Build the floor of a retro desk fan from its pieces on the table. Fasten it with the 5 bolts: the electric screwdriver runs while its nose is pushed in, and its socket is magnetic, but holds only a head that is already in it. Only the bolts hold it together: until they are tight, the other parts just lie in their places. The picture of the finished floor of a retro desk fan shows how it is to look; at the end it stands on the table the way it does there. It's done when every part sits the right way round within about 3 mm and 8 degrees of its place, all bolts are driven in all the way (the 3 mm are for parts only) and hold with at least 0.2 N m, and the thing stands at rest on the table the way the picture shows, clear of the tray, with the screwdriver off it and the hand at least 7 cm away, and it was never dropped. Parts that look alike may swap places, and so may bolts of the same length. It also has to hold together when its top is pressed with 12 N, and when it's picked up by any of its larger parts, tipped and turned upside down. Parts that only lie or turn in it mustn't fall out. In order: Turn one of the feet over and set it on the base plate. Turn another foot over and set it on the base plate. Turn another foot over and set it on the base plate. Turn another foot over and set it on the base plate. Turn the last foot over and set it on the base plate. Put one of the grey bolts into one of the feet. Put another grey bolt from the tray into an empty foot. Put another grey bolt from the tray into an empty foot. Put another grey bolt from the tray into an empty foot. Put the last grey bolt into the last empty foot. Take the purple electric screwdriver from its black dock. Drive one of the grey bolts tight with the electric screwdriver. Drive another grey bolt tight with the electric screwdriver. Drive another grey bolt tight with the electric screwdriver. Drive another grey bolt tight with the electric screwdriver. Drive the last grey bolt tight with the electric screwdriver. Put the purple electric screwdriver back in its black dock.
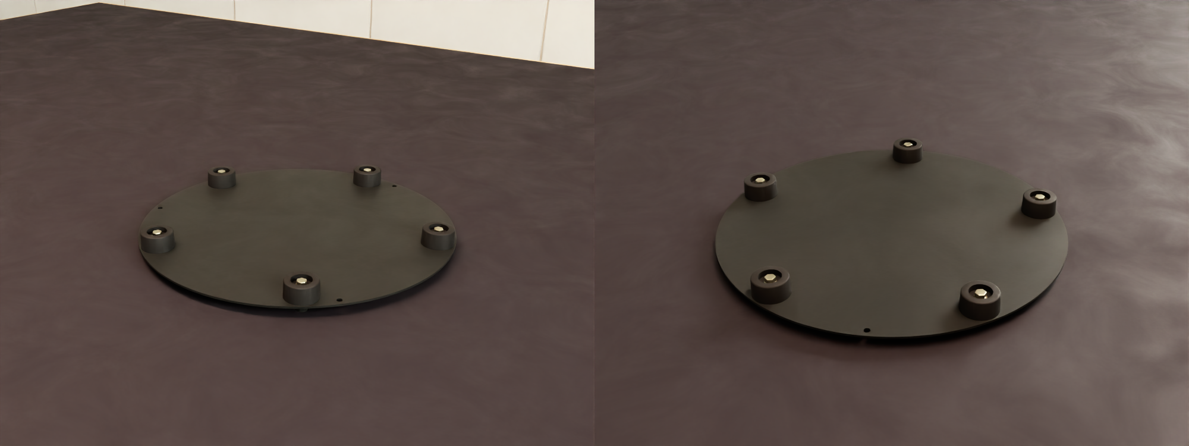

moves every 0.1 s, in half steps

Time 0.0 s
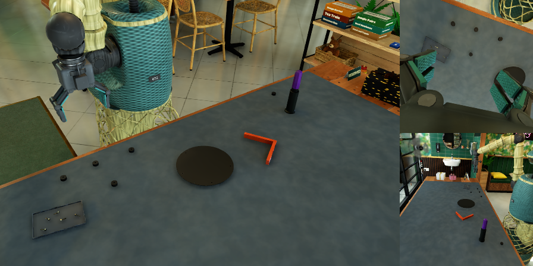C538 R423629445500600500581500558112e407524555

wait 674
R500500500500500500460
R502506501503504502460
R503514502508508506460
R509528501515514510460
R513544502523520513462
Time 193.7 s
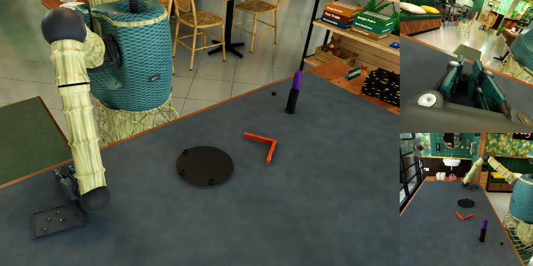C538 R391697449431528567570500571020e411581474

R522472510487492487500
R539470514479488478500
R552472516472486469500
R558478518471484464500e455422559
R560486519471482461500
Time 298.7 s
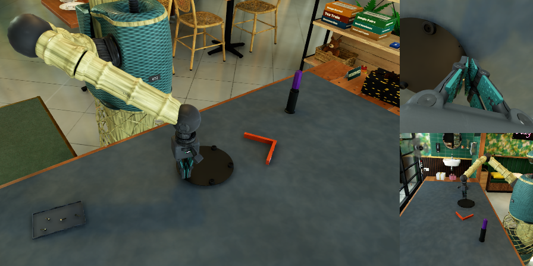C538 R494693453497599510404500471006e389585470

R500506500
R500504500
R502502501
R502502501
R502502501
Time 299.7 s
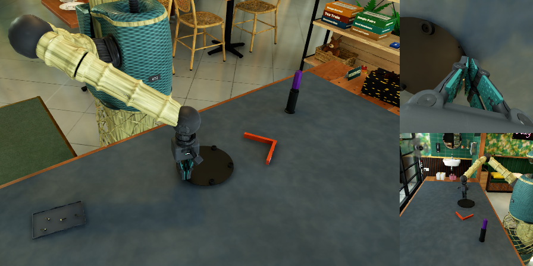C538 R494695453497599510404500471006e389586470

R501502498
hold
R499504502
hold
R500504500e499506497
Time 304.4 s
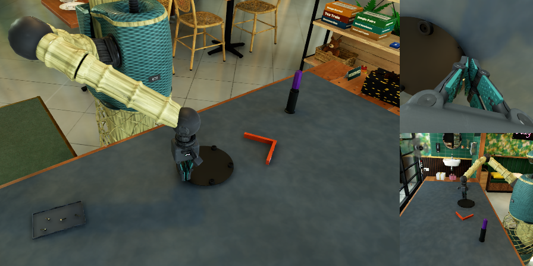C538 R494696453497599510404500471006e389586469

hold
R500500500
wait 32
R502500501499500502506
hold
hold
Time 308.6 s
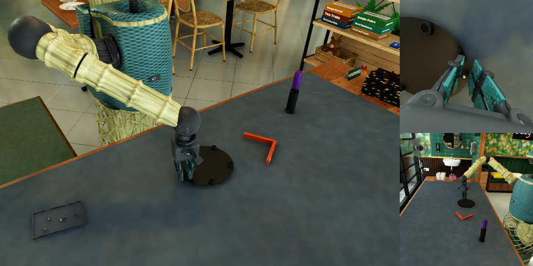C538 R494695453497599510404500471021e389586469

R506484502
R504488501
hold
hold
hold
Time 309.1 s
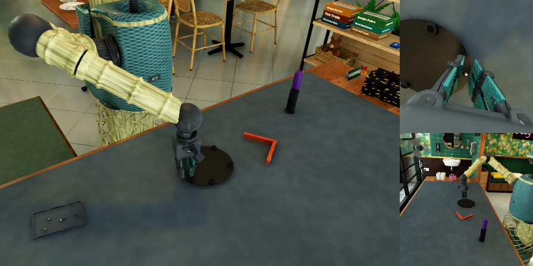C538 R495692453497599510404500471021e389585470

hold
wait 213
R499498502
R499492502
R494486498497504501500
R481478492493512500500
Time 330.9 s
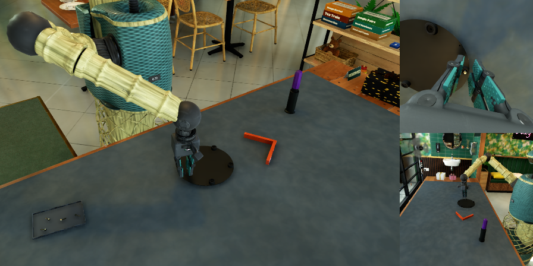C538 R494691453497600510404500472021e388584471

R465472484488520497500e457474517
R445470475481532497500
R426474467475542498500
R415476464471550500500e443448546
R411480464469554503503
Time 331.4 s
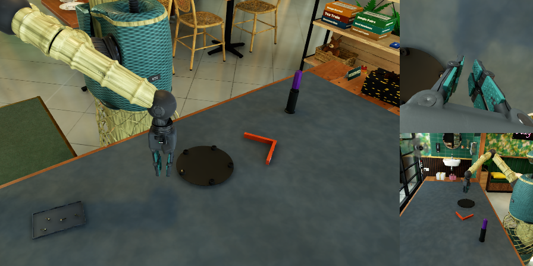C538 R475683444499599488401500510021e374573479

R409486463468554508500
R410488465469554510495e501442552
R410490465469556513500
R411492464472556517500e538452540
R414494463474556521500
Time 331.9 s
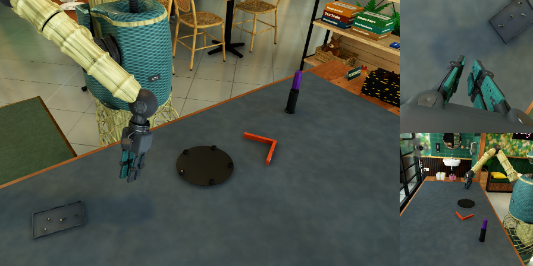C538 R450681434476591467419500559018e374558492

R417498463474556524500e568470522
R418500464478556526500
R419502462481556528500
R421504463483556529500e584508490
R424506463486554532500
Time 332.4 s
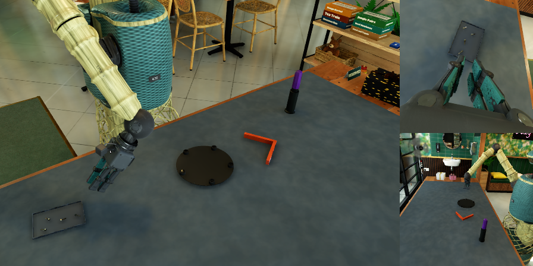C538 R427682424440575474460500592018e392555494

R425510461489556534500e577538465
R425514461492556533500
R424520463496554534500
R424522463499554533500e552580441
R428528461502554533500
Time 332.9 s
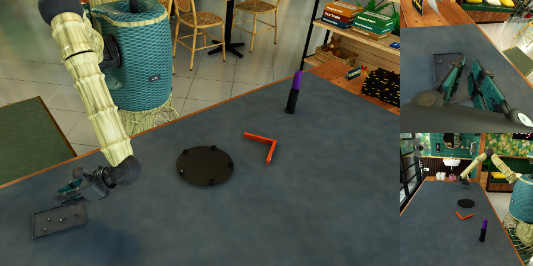C538 R406686413415552511512500599018e409570482

R432532461504548529500e529600433
R445530467505538525500
R458526476505528518500
R476518486505518511500
R490510493503508507500
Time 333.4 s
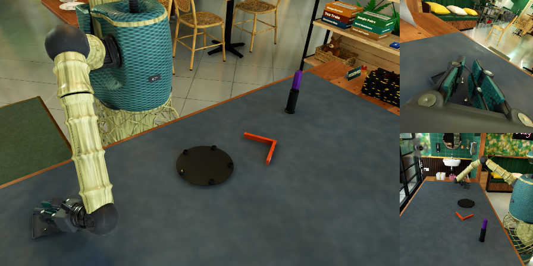C538 R394694406415536538540499591018e413591469

R498504499
hold
hold
R500498500
hold
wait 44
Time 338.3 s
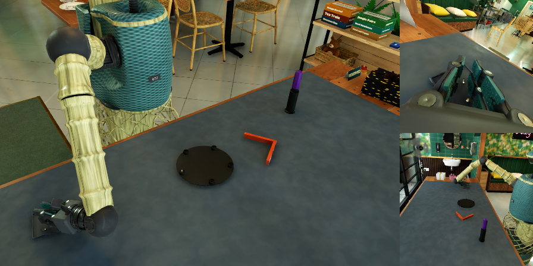C538 R394694406414536538540500592018e413592468

R502502501500500500491
R501506503
R501508503498502499500
R501512503
R501512503500502500500
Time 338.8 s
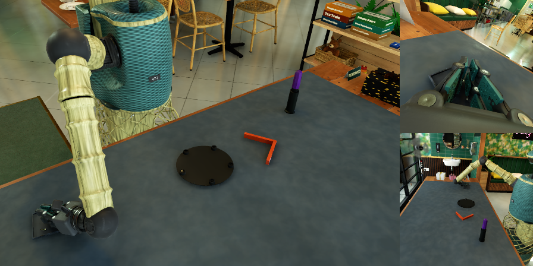C538 R394696406415536538541500591008e414593468

R501510503
R501506503
hold
R500506500500500500503
R500506500500500500503
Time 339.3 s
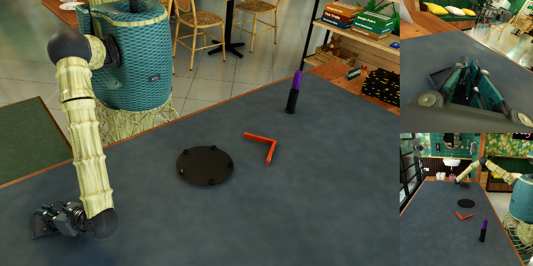C538 R394696406415536539542500591012e414594467

R500506500500500500503
R500502500500500500496
hold
hold
hold
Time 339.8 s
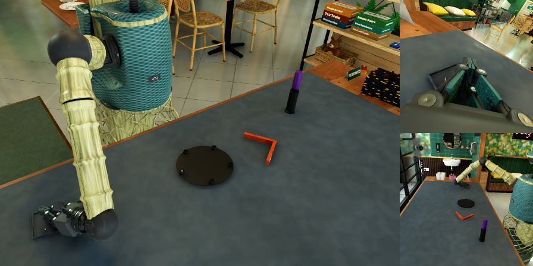C538 R394697406415535539542500591000e414594467

hold
hold
hold
hold
hold
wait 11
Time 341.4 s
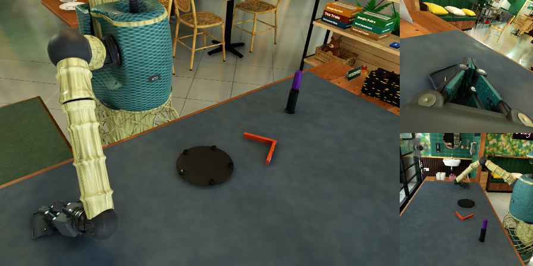C538 R394697406415535539542500591000e414594467

hold
hold
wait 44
R502500501498500499510
hold
hold
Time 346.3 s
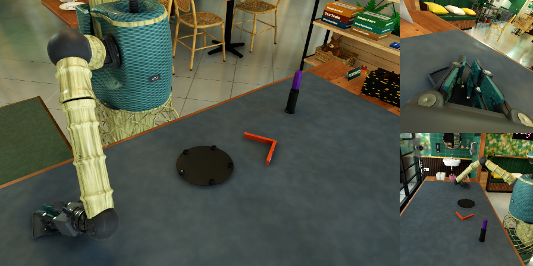C538 R394697406415536539541500591016e414594467

hold
R499500502
R500496500
R500492500
R500484500
R501480503e491490503
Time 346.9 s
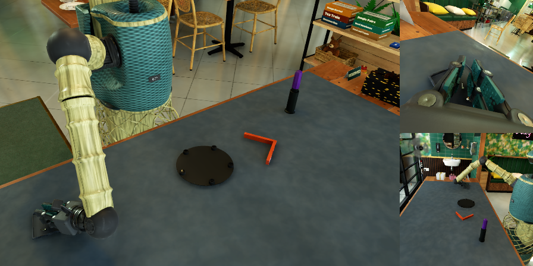C538 R394695406415536539542500591016e414593468

R501478503
R499482502
R500486500
R502490501
hold
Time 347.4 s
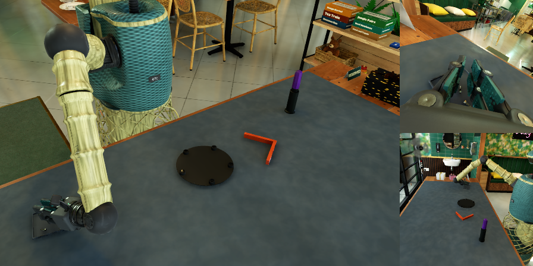C538 R394691406415536539542500591016e412590469

hold
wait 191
R500494500
R503490499500498500500
R507492497500494500500
R513500495502492501505
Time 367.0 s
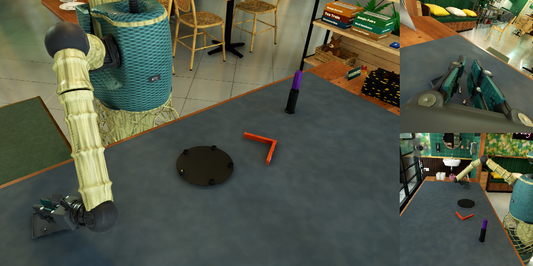C538 R394690406414536537540500592016e413589470

R516510491500490500500
R514516490500490500500
R509514494500494500497
R507510497500496500500
hold
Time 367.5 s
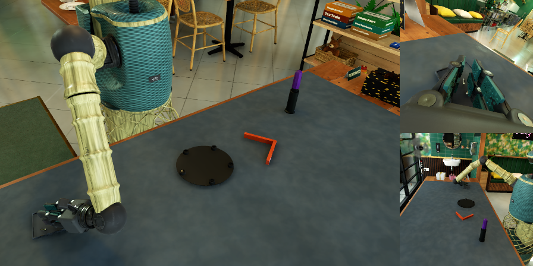C538 R398693404412536531533500594018e416592469

R502500501
hold
hold
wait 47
R502500501500500500492
R501502503
